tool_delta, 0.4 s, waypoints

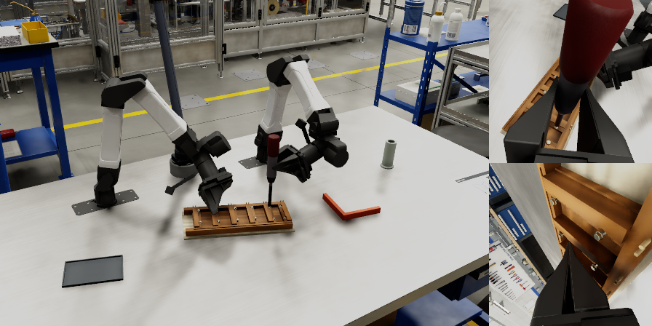R -72 828 1232, 47 57 -67, -20 81 55, 0. L 99 696 1285, -82 35 -46, -49 0 87, 29. Camera 873, 1 48 88, 100 -2 0

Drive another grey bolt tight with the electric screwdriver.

R500500500500500500500 L535500489500503501490
